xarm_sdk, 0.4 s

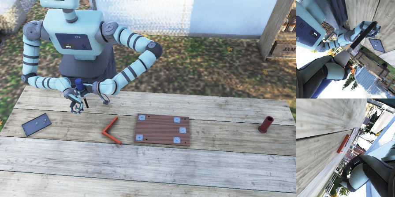R 473 55 846, 94 3 -35, -3 100 1, 0, tips 15 34 90, 17 42 91, 6 37 56. L 486 85 1027, 62 -78 -7, 78 62 11, 0, tips 31 -55 85, 16 -30 60, 5 -28 60. Base. Camera 1201 517 1905, -63 -5 -77, -7 100 0
right.set_servo_cartesian([473.3, 55.3, 846.3, 178.6, 69.6, -179.8])
right.set_gripper_position(0)
right.move_thumb(14.7, 33.8, 90.2)
right.move_index(16.6, 42.5, 91.3)
right.move_middle(5.5, 36.7, 56.2)
left.set_servo_cartesian([485.9, 85.1, 1027.2, 123.1, 82.2, 71.6])
left.set_gripper_position(0)
left.move_thumb(30.6, -55.1, 85.0)
left.move_index(16.5, -29.6, 59.9)
left.move_middle(5.1, -28.4, 59.7)
base.move(0.0, 0.0, 0.0)

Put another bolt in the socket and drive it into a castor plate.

right.set_servo_cartesian([466.4, 99.8, 856.1, 178.3, 78.7, -180.1])
right.move_thumb(15.5, 35.5, 88.9)
right.move_index(16.9, 40.3, 89.9)
right.move_middle(5.5, 36.6, 57.0)
left.set_servo_cartesian([485.7, 85.3, 1027.5, 124.8, 82.0, 73.3])
left.move_thumb(28.6, -62.1, 81.0)
left.move_index(17.7, -36.6, 43.0)
left.move_middle(4.1, -37.4, 47.7)
